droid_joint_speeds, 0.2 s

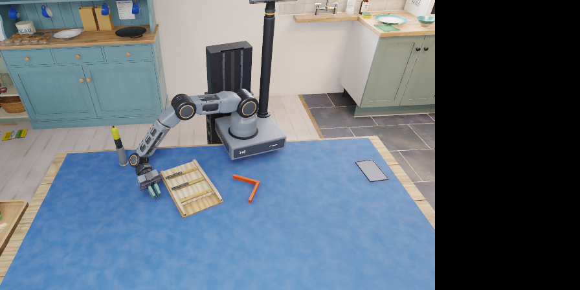R joints 85 73 67 66 76 41, 273 -507 22, 86 24 -45, -26 96 0, 15. Torso joints 475. Base. Camera 1340 -518 1085, -76 22 -61, 30 95 -3

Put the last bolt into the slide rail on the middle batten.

[0.00, 0.00, 0.00, 0.01, 0.01, -0.01, 1.00, 0.000, 0.000, 0.000, 0.00]
